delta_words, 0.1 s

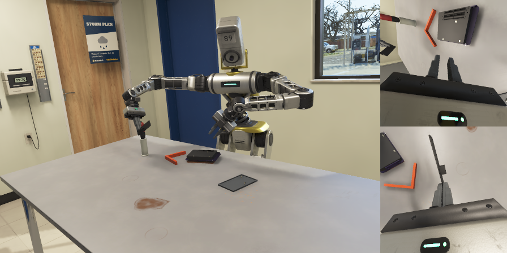R -304 344 1522, 25 81 -53, -68 -25 -69, 1. L 83 380 1409, -58 72 37, 62 69 -38, 20. Base. Camera 549, -2 23 97, 100 9 0

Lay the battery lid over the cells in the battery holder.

R right 52 down 8 near 20 tipnear 4 ccw 14 tipleft 5 close 1 L right 0 tipaway 0 B500500500
